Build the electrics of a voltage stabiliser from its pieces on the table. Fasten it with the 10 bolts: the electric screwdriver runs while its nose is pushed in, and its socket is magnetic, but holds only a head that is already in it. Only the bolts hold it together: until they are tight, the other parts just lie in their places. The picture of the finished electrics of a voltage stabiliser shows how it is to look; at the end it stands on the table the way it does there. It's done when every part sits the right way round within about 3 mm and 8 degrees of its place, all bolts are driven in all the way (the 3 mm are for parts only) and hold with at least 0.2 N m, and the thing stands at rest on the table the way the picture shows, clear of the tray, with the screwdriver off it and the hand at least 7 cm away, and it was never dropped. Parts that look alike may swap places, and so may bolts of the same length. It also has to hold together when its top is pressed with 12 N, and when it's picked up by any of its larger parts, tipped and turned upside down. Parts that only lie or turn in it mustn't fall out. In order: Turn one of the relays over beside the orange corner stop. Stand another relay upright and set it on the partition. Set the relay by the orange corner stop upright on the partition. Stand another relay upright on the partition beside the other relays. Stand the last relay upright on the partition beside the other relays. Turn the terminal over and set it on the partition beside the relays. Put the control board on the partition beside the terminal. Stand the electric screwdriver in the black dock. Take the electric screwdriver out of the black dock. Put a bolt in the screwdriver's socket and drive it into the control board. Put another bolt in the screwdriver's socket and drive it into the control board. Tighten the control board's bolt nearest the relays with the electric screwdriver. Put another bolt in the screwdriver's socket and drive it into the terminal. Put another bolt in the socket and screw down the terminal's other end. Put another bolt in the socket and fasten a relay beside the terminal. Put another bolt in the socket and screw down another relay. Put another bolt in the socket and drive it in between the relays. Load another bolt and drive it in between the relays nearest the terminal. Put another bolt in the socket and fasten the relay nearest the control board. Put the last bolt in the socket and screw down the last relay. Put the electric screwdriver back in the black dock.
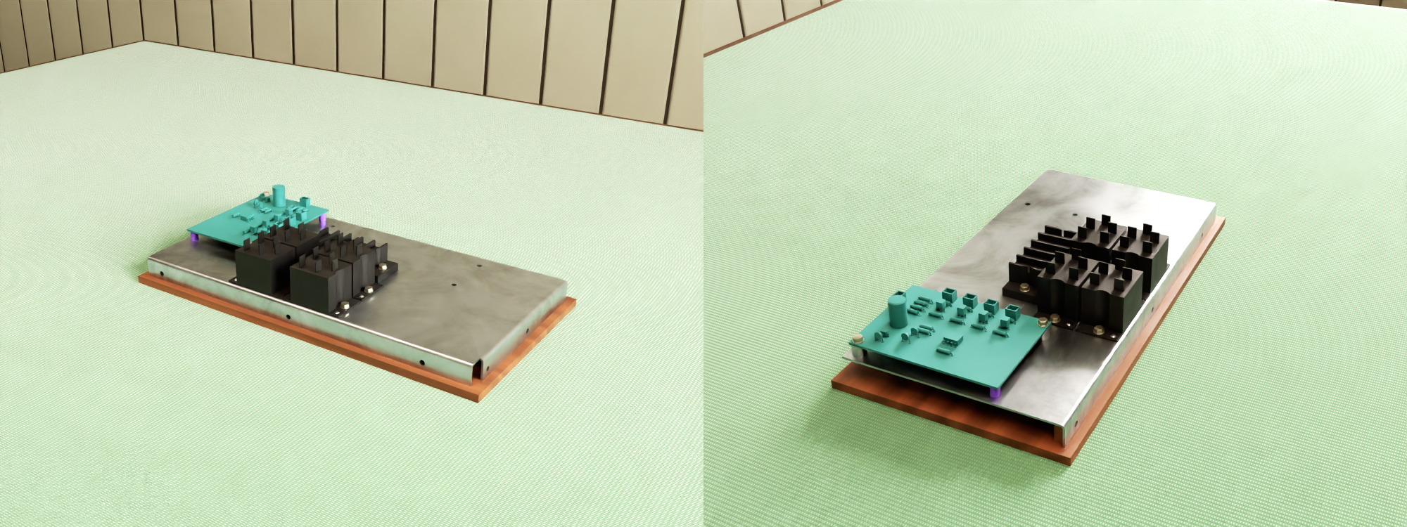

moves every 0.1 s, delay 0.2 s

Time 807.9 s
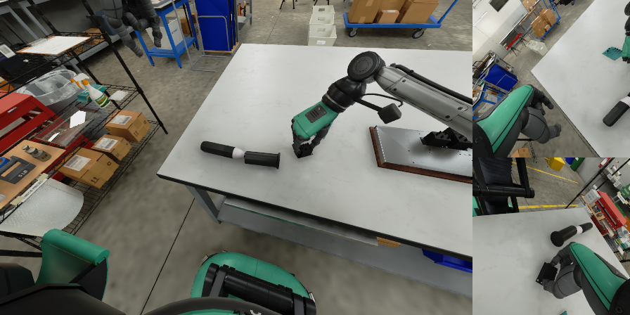C555 R548596325514599503404514477013t515528624i515567625m507545563r490543556l478542551e604549260 L455530350500600501446501416021t515478624i515428626m506456574r490459566l478461559e387526282 E517541

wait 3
R500495499
R500487499
R500477500e502488502
R500470500
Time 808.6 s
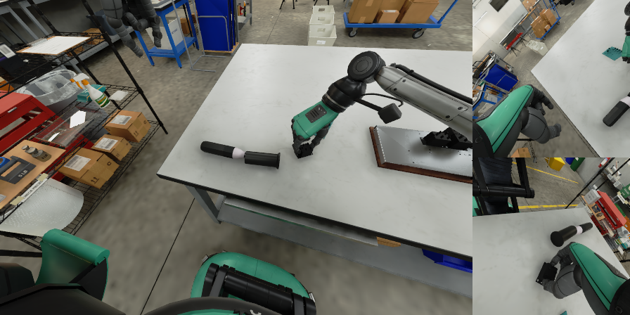C555 R548595324514599503404514477013t515528624i515567625m507545563r490543556l478542551e604549260 L455530350500600501446501416021t515478624i515428626m506456574r490459566l478461559e387526282 E517541

R500466500
R500465500
R499473501
R500486500
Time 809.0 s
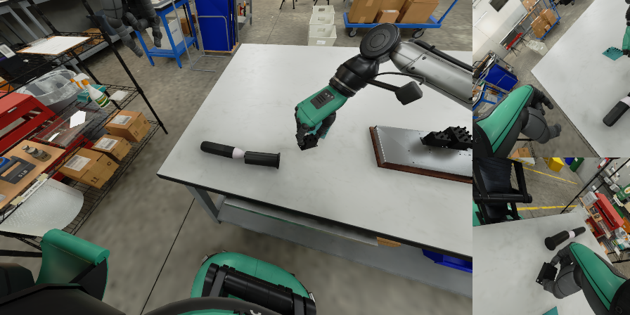C555 R548584324514599503404514477013t515528624i515567625m507545563r490543556l478542551e604544261 L455530350500600501446501416021t515478624i515428626m506456574r490459566l478461559e387526282 E517541

R500497500
hold
hold
hold
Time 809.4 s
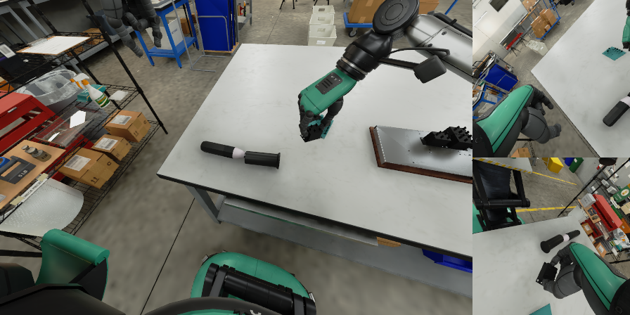C555 R548577325514599503404514477013t515528624i515567625m507545563r490543556l478542551e604541262 L455530350500600501446501416021t515478624i515428626m506456574r490459566l478461559e387526282 E517541

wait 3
B500499500
B500491500
B500476500
B500460500
B500451500
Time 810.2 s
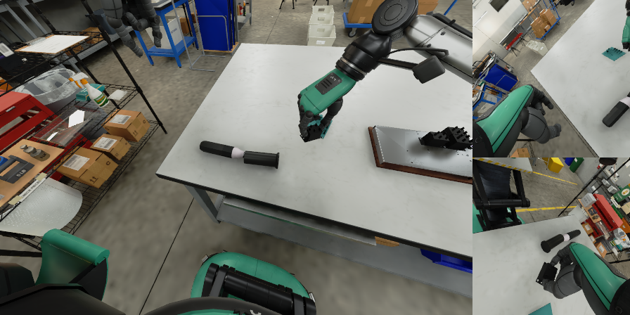C555 R549577325514599503404514477013t515528624i515567625m507545563r490543556l478542551e604541262 L455530350501600500446501416021t515478624i515428626m506456574r490459566l478461559e387526281 E517541

B500450500
B500457500
B500471500
B500487500
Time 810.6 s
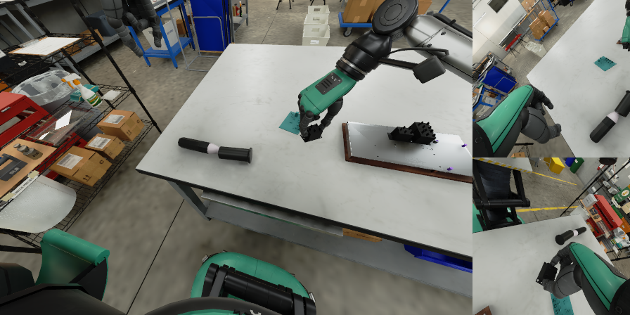C555 R548577325513599503404514477013t515528624i515567625m507545563r490543556l478542551e600541263 L455530350500600501446500416021t515478624i515428626m506456574r490459566l478461559e384526283 E517541

hold
hold
hold
hold
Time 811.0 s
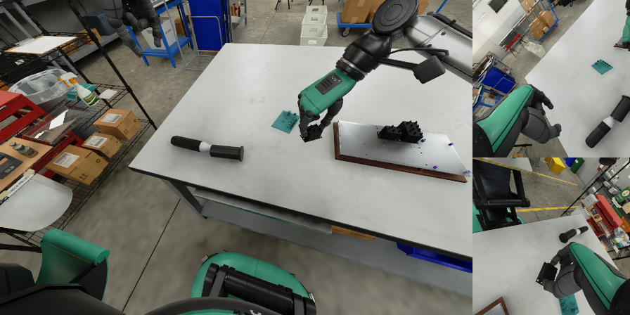C555 R548577325514599503404514477013t515528624i515567625m507545563r490543556l478542551e604541262 L455530350500600501446501416021t515478624i515428626m506456574r490459566l478461559e387526281 E517541

hold
hold
hold
hold
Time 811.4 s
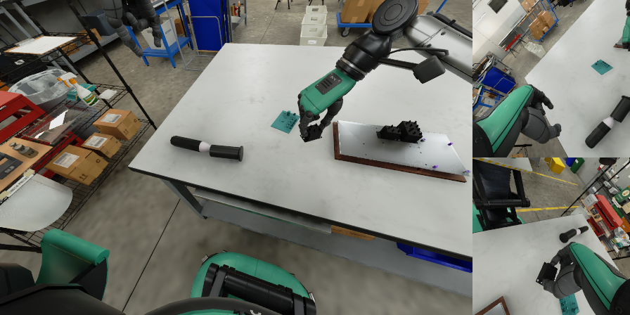C555 R548577325514599503404514477013t515528624i515567625m507545563r490543556l478542551e604541262 L455530350500600501446501416021t515478624i515428626m506456574r490459566l478461559e387526282 E517541

hold
hold
Rt502516495i502484495
hold
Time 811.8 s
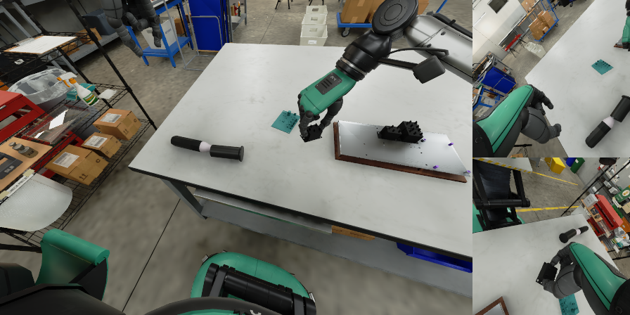C555 R548577325514599503404514477013t515528624i515567625m507545563r490543556l478542551e604541262 L455530350500600501446501416021t515478624i515428626m506456574r490459566l478461559e387526282 E517541

hold
E495498
E475490
E444477
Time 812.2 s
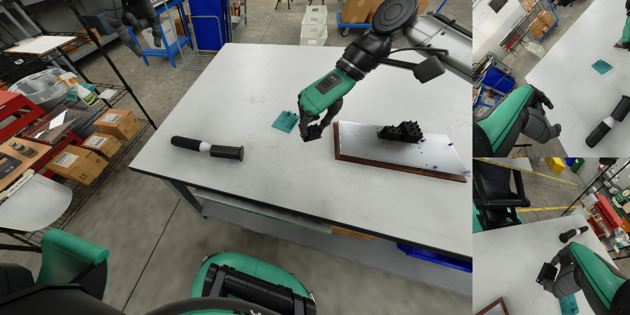C555 R548577325514599503404514477013t515528624i515567625m507545563r490543556l478542551e604541262 L455530350500600501446501416021t515478624i515428626m506456574r490459566l478461559e387526281 E517541

E409463
E383453
E373449
E380451
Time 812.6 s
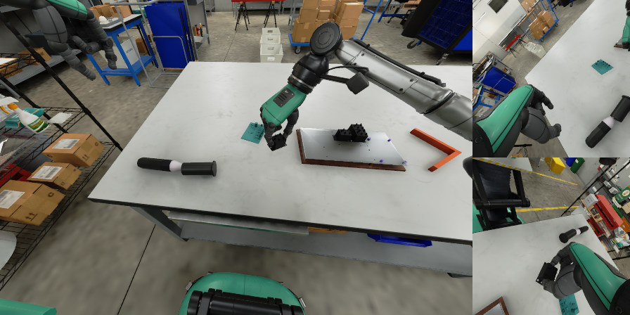C550 R525578331513599506412514455013t515528624i515567625m507545563r490543556l478542551e594542283 L428531334500600501467501406021t515478624i515428626m506456574r490459566l478461559e378527252 E503535

E405461
E440476
hold
Rt501516496
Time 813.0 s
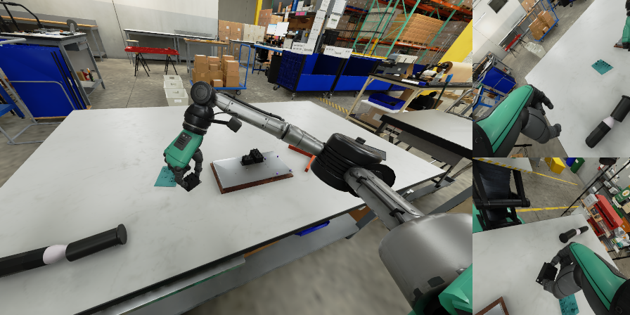C537 R477582328509599511441514420013t515528624i515567625m507545563r490543556l478542551e560546316 L390535287500600501513501401021t515478624i515428626m506456574r490459566l478461559e382531191 E476524

hold
hold
hold
hold
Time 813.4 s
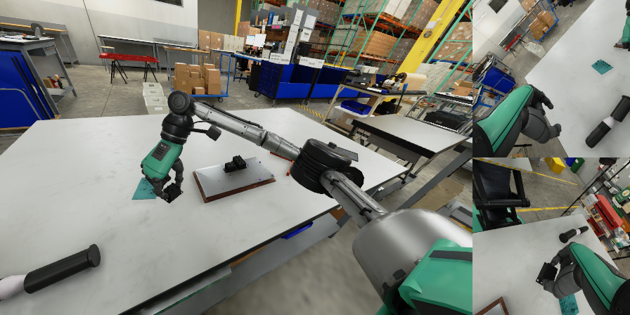C535 R471582326508599511446514417013t515528624i515567625m507545563r490543556l478542551e555547320 L387535279500600501519501402021t515478624i515428626m506456574r490459566l478461559e385531183 E472522

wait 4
R502499502
R506499510500502500500
R511498519500504500500
R517498527500506500500
R521498533500508501500
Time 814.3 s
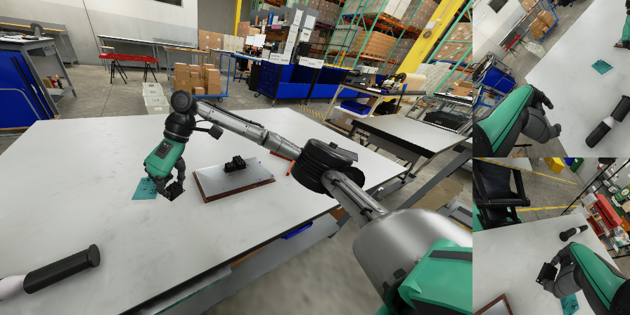C535 R473582329508599511445514418013t515528624i515567625m507545563r490543556l478542551e555546320 L387535279500600501519501402021t515478624i515428626m506456574r490459566l478461559e385531183 E472522

R524498539500510501500
R526498542500511500500
R527497544500512500500e510492500
R527496544500513500500
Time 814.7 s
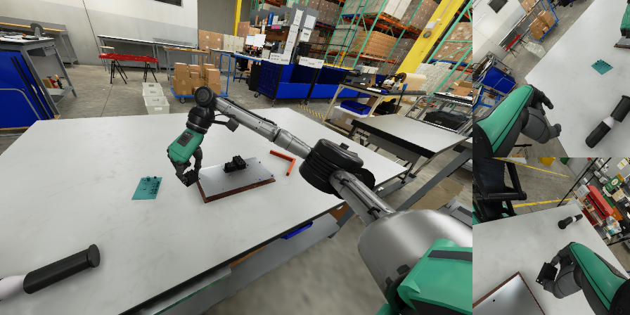C535 R480582341508599510436513424013t515528624i515567625m507545563r490543556l478542551e561546320 L387535279500600501519501402021t515478624i515428626m506456574r490459566l478461559e385531183 E472522

R528495545500513500500i503483495
R527496545501512500500
R526496543501512501500
R525498539501511500500
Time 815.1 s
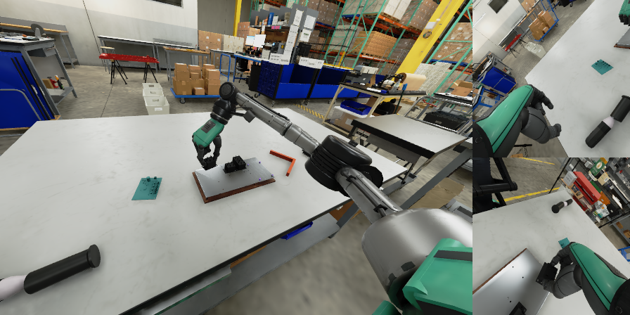C535 R494580362510599507422512438013t515528624i515567625m507545563r490543556l478542551e563544320 L387536279500600501519501402021t515478624i515428626m506456574r490459566l478461559e385532183 E472522

R523501535501509500500
R519507530501508500500
R513516522500506500500
R508522514500505500500
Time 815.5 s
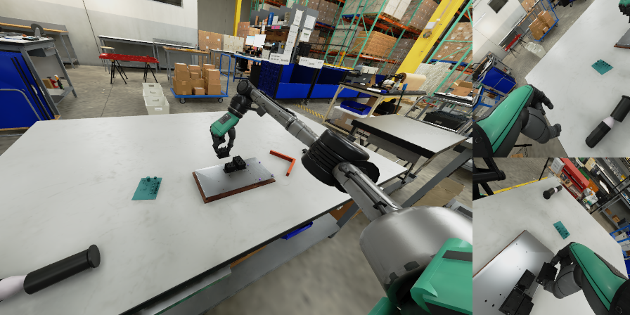C535 R504580378510599506414512451013t515528624i515567625m507545563r490543556l478542551e560541320 L387536279500600501519501402021t515478624i515428626m506456574r490459566l478461559e385532183 E472522

R503524506501503500500
R501522501
R500517499t501516495
R500513499
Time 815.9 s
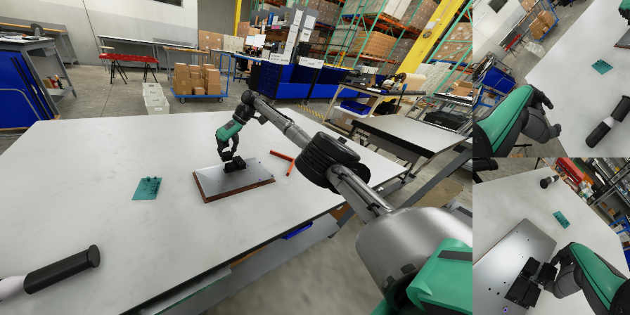C535 R507590383510599505411512456013t515528624i515567625m507545563r490543556l478542551e557543320 L387536279500600501519501402021t515478624i515428626m506456574r490459566l478461559e385532183 E472522

hold
hold
hold
hold
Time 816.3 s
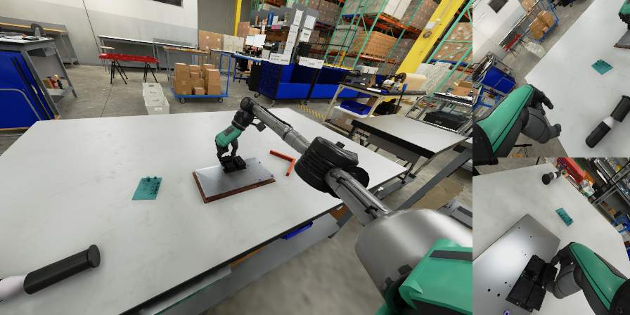C535 R507594383510599506411512456013t515528624i515567625m507545563r490543556l478542551e558545320 L387536279500600501519501402021t515478624i515428626m506456574r490459566l478461559e385532183 E472522

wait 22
Rt502516495
hold
hold
hold
hold
hold
hold
hold
hold
Rt502515496
hold
hold
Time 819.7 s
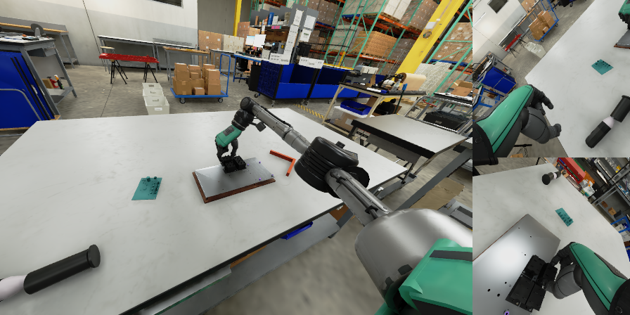C535 R507594383510599506411512456013t515528624i515567625m507545563r490543556l478542551e558545320 L387536279500600501519501402021t515478624i515428626m506456574r490459566l478461559e385532183 E472522

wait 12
R501501499
R501502498500501501500
R501502497
R501501497500501501500e508500500
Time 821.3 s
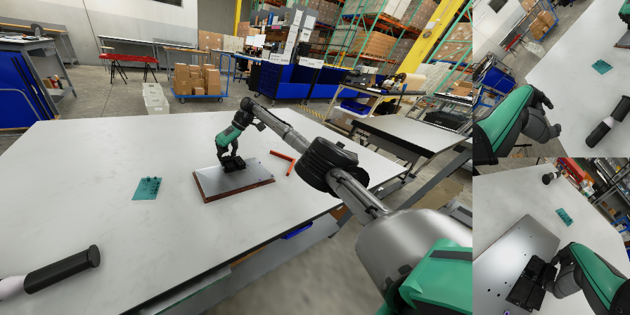C535 R507594382510599506411512456013t515528624i515567625m507545563r490543556l478542551e558545320 L387536279500600501519501402021t515478624i515428626m506456574r490459566l478461559e385532183 E472522

R501501498500501501500
R500502499
R499503499
R500502499
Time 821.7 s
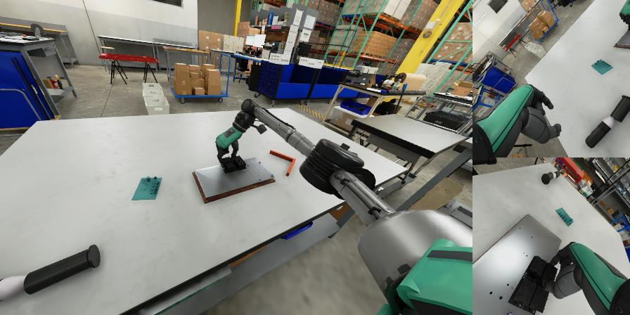C535 R507595382509599506410511458013t515528624i515567625m507545563r490543556l478542551e561546320 L387536279500600501519501402021t515478624i515428626m506456574r490459566l478461559e385532183 E472522

R500501500
R501500500
hold
hold
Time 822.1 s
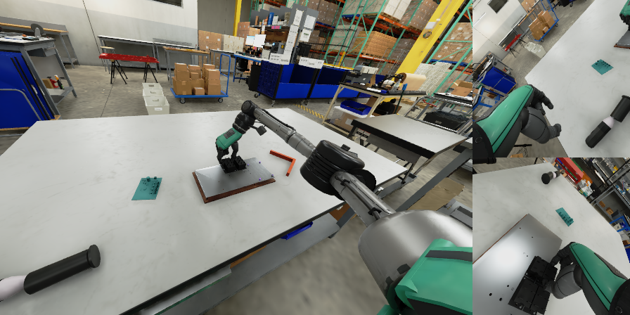C535 R507596381509599506410510458013t515528624i515567625m507545563r490543556l478542551e561547319 L387536279500600501519501402021t515478624i515428626m506456574r490459566l478461559e385532183 E472522

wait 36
Rt501515496
hold
hold
hold
hold
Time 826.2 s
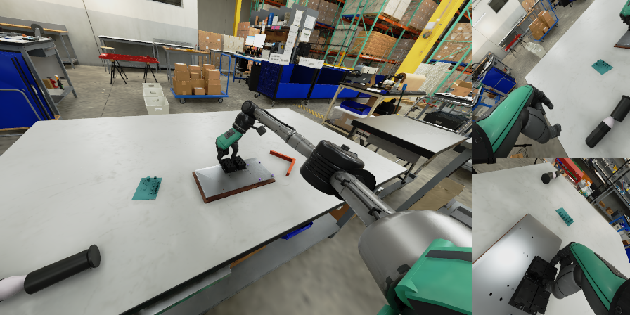C535 R507596381509599506410510458013t515528624i515567625m507545563r490543556l478542551e561547319 L387536279500600501519501402021t515478624i515428626m506456574r490459566l478461559e385532183 E472522

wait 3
Rt501511497i502488497
Rt500503499i500497499
Rt500499500i500501500
R500500500t500499500i500501500
Rt500498500i500501500
Rt500498500i500501500
hold
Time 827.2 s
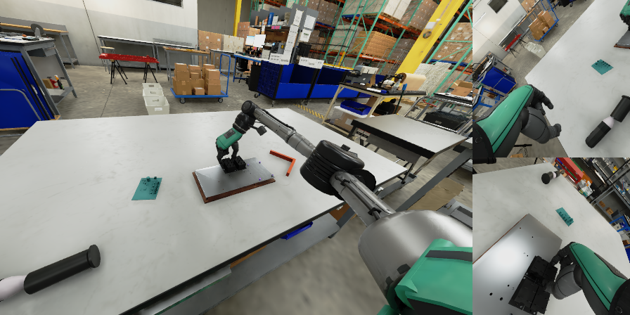C535 R507596381509599506410510458016t515527624i515569625m507545563r490543556l478542551e561547319 L387536279500600501519501402021t515478624i515428626m506456574r490459566l478461559e385532183 E472522

Rm500500501
Rt500498500r500499501l500500501
Ri500499500
hold
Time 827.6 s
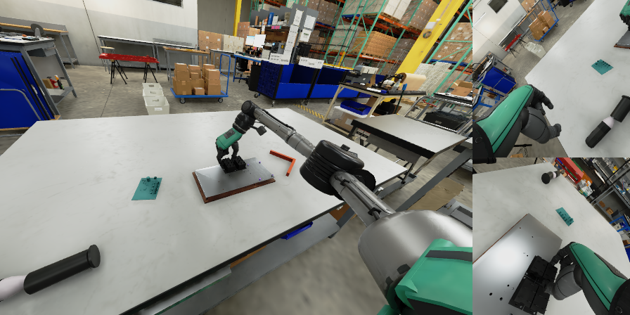C535 R507596381509599506410510458017t515525624i515570625m507545563r490543556l478542551e561547319 L387536279500600501519501402021t515478624i515428626m506456574r490459566l478461559e385532183 E472522

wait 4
R501500500
hold
hold
hold
Rt501498501
hold
hold
hold
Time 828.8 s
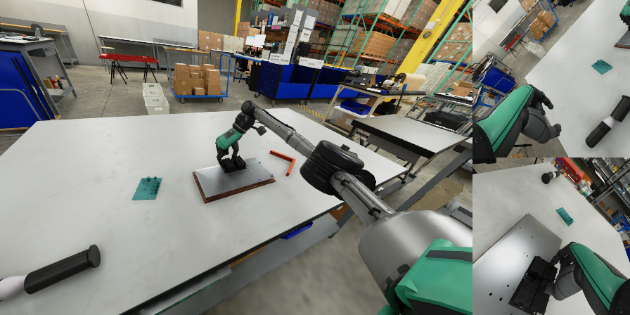C535 R507596381509599506410511458018t515524624i515569625m507545563r490542557l478542552e561547319 L387536279500600501519501402021t515478624i515428626m506456574r490459566l478461559e385532183 E472522

Rt500498500
hold
hold
hold
hold
Rt500497500
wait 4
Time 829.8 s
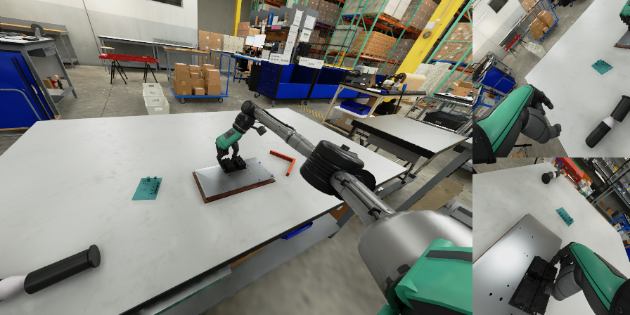C535 R507596381509599506410511458019t515524624i515569625m507545563r490542557l478542552e561547319 L387536279500600501519501402021t515478624i515428626m506456574r490459566l478461559e385532183 E472522

hold
hold
hold
hold
hold
hold
Rt499498500
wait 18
Rt499498501
hold
Rt500498501
hold
hold
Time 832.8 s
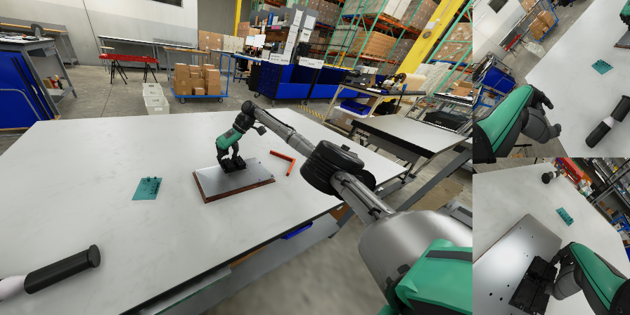C535 R507596381509599506410511458019t515524625i515569625m507545563r490542557l478542552e561547319 L387536279500600501519501402021t515478624i515428626m506456574r490459566l478461559e385532183 E472522

Rt500498500
R499501500
hold
hold
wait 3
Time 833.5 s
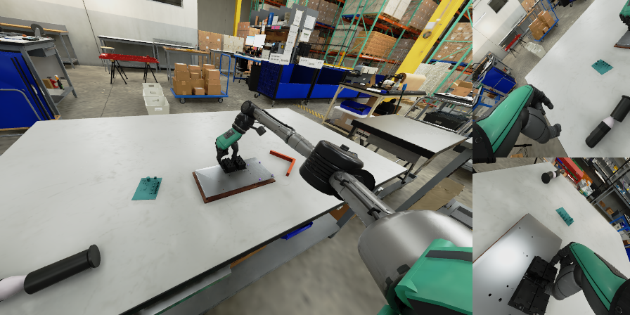C535 R507597381509599506410511458019t515523624i515569625m507545563r490542557l478542552e561547319 L387536279500600501519501402021t515478624i515428626m506456574r490459566l478461559e385532183 E472522

Rt500499499
hold
Rt500500499
hold
R500497499
R500493499t500499501
R500487500t500500501m500499501l500499500
R500483500i500501500m500499505r500499504l501498503
R500480500m500499507r500499505l501498505
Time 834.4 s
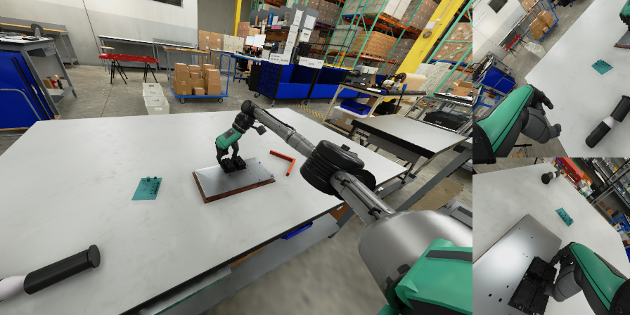C535 R507595381509599506410511458019t515523623i515569625m507545563r490542557l478542552e561546319 L387536279500600501519501402021t515478624i515428626m506456574r490459566l478461559e385532183 E472522

R500479500m500499507r500499506l501498505
R500482500m500500505r500499505l500499504
R500490500l500500503
Rm500500502r500500502
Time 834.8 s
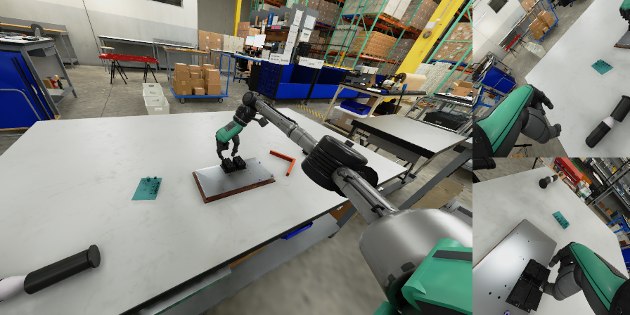C535 R507589381509599506410510458019t515523624i515570625m507544569r490541561l479540556e561544320 L387536279500600501519501402021t515478624i515428626m506456574r490459566l478461559e385532183 E472522

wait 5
Rr500500501
hold
hold
hold
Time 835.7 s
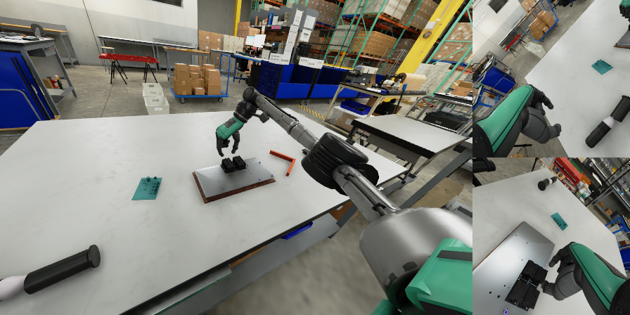C535 R507585381509599506410510458019t515523624i515570625m507543574r490540566l479539559e561542320 L387536279500600501519501402021t515478624i515428626m506456574r490459566l478461559e385532183 E472522

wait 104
R502499500t500497500i500503500
R510499503501503501500t500491500i500509500
R520499507502506502500t500486500i500514500
R531500511504509503500t500483500i500517500
R538499514506511503500t500482500i500517500e539501493
R543500515507514503500t500484500i500515500
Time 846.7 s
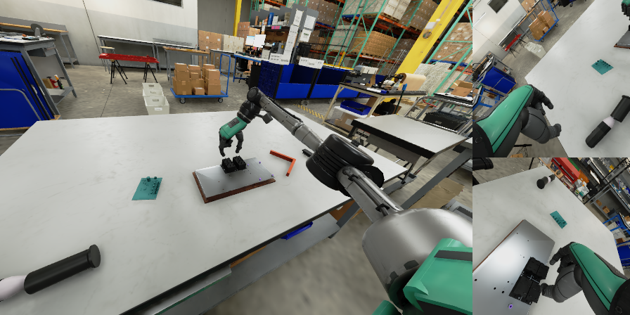C535 R510585382508599506409510461027t515518624i515576625m507543574r490540566l479539559e565543319 L387536279500600501519501402021t515478624i515428626m506456574r490459566l478461559e385532183 E472522

R545501515508516504500
R545500515509517504500
R544500515509517503500
R541500515509517502500
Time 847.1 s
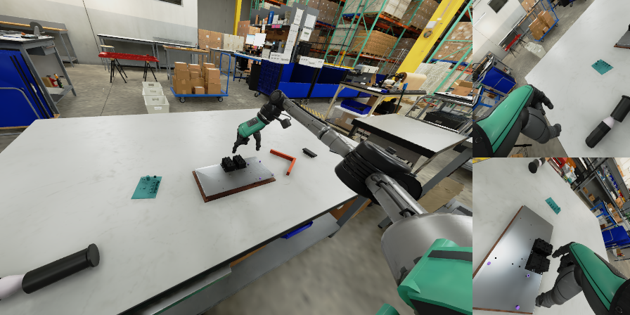C536 R528585389506599515402508481061t515495624i515599625m507543574r490540566l479539559e582543315 L387535279500600501519501402021t515478624i515428626m506456574r490459566l478461559e385531183 E472522

R538501516509517501500
R537501515510517500500
R537501515510517500500e523494484
R538500515510517500500
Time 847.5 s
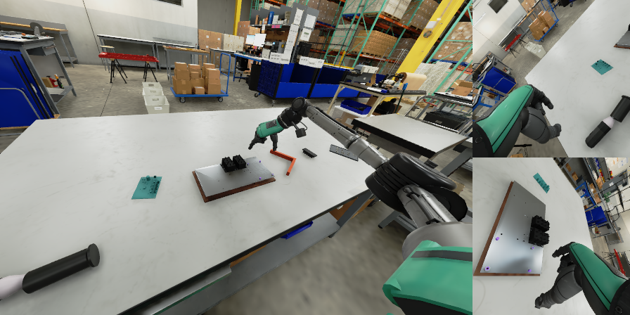C535 R545585396508596526400506507063t515494624i515600625m507543574r490540566l479539559e596544308 L387535279500600501519501402021t515478624i515428626m506456574r490459566l478461559e385531183 E472522

R538500515509517499500
R538501514509517498500
R537500515509517497500
R537500515509517497500
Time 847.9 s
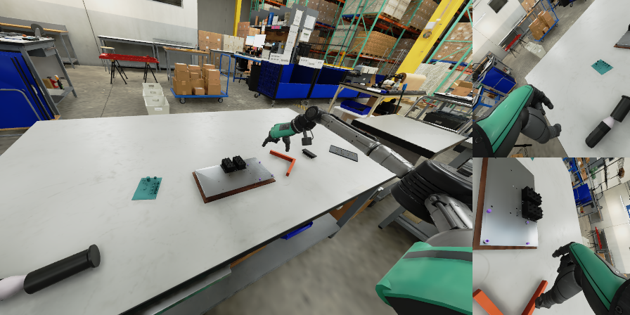C535 R561586403517592536405504532063t515494624i515600625m507543574r490540566l479539559e604543302 L387535279500600501519501402021t515478624i515428626m506456574r490459566l478461559e385532183 E472522

R537501516509517496500
R539502516509517495500
R539502517509517495500
R540501518508517495500
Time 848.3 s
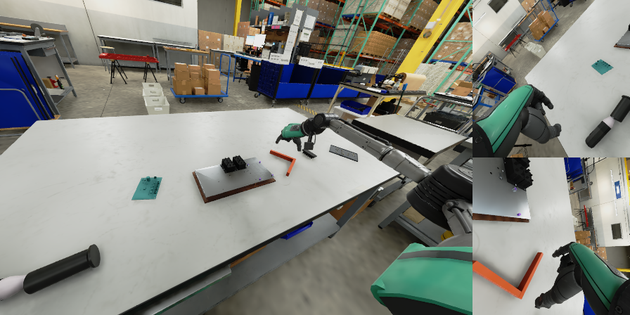C535 R578586409530586542417503555063t515494624i515600625m507543574r490540566l479539559e608542298 L387535279500600501519501402021t515478624i515428626m506456574r490459566l478461559e385532183 E472522

R542501518508517494500
R541501517507516494500
R539502516505514494500
R533505514504511495500
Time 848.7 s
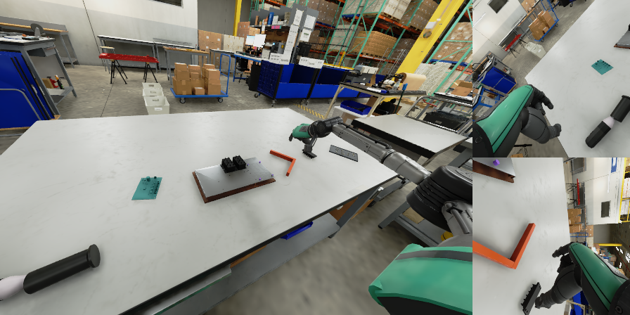C535 R595586416547578542433500574063t515494624i515600625m507543574r490540566l479539559e608543298 L387535279500600501519501402021t515478624i515428626m506456574r490459566l478461559e385531183 E472522

R525510511504508496500e490503508
R514515506502505497500
R505514502
R499511500
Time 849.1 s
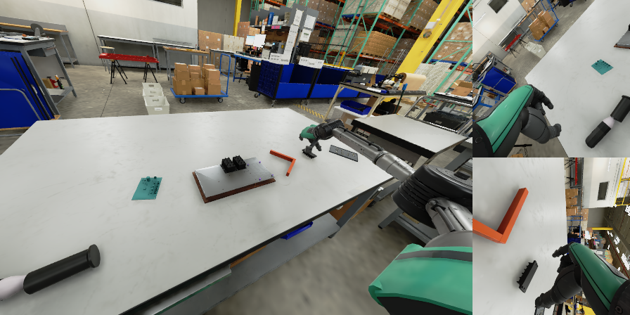C535 R610589422558572538446499584063t515494624i515600625m507543574r490540566l479539559e604545302 L387536279500600501519501402021t515478624i515428626m506456574r490459566l478461559e385532183 E472522

R499504500
hold
hold
hold
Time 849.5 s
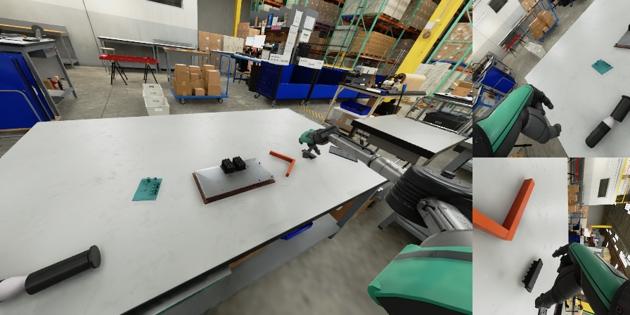C535 R611594423560571537447500585063t515494624i515600625m507543574r490540566l479539559e602546303 L386536280500600501519501402021t515478624i515428626m506456574r490459566l478461559e385532183 E472522

hold
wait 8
R502503501t500502501i500498501
R506511503t500508502i500492502m500500499r500500498l500500499
R508518504t500515502i500486502m500500497r500500497l500500497
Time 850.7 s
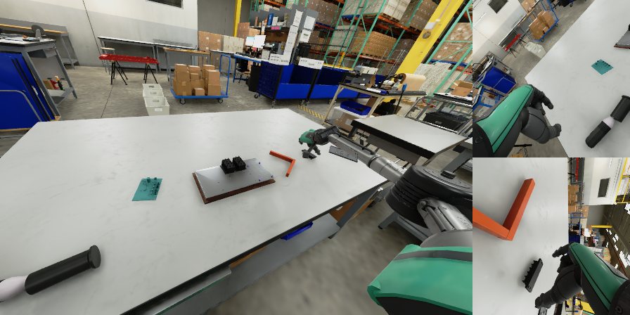C535 R611594423560571537447500585063t515494624i515600625m507543574r490540566l479539559e602546303 L386536280500600501519501402021t515478624i515428626m506456574r490459566l478461559e385532183 E472522

R507519505t500518501i500483502
R506516504m500500497r500500497l501500497
R505511503t501507500i501493500m500500497r500500497l501501498
R504508501t501482498i501518497m499500504r500500502l499500503
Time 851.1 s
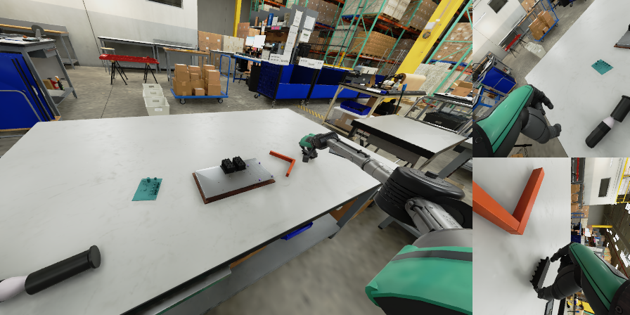C535 R614601425560571537447500585038t515510627i515584628m507543571r490540564l479539557e599549305 L386536280500600501519501402021t515478624i515428626m506456574r490459566l478461559e385532183 E472522

R503508501t502478497i501522496r499501503l499500503
Rt502484498i501511498r500500504l500499504
Rt501499499i500499500r500500502l500500501
Rt500512501i500488502m500500498r500500499l500500499
